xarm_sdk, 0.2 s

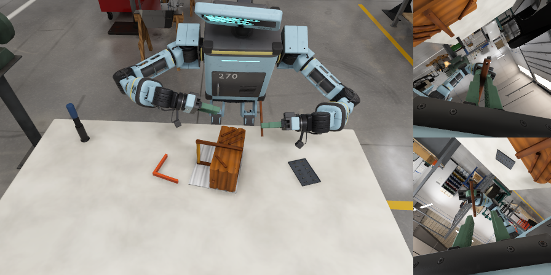R 467 -105 1138, -1 96 -28, -60 -22 -77, 33. L 504 84 1102, 0 -99 -12, 72 -8 69, 11. Base. Camera 1283 -98 1823, -70 -4 -71, -5 100 0
right.set_servo_cartesian([466.5, -105.4, 1138.0, -109.6, 35.0, -11.2])
right.set_gripper_position(258)
left.set_servo_cartesian([503.7, 83.8, 1101.6, 100.2, 45.4, 7.5])
left.set_gripper_position(85)
base.move(0.0, 0.0, 0.0)

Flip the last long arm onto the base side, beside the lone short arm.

right.set_servo_cartesian([477.3, -63.4, 1150.6, -94.1, 39.5, -2.5])
left.set_servo_cartesian([503.8, 42.3, 1124.7, 92.5, 41.4, 2.0])
left.set_gripper_position(62)
base.move(0.0, -0.1, 0.0)
